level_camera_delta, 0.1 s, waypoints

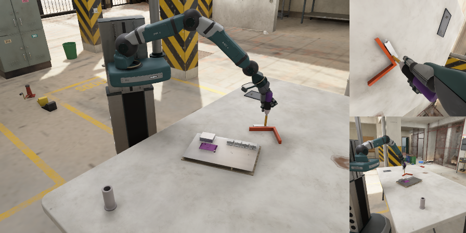R 471 672 1285, 50 54 -68, 36 58 73, 0, tips 71 93 78, 22 47 84, 5 40 72. Base. Camera 815, -2 48 88, 100 4 0

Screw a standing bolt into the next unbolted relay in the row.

R503500498500498500500t493503502i500498493m500502493 B500500500
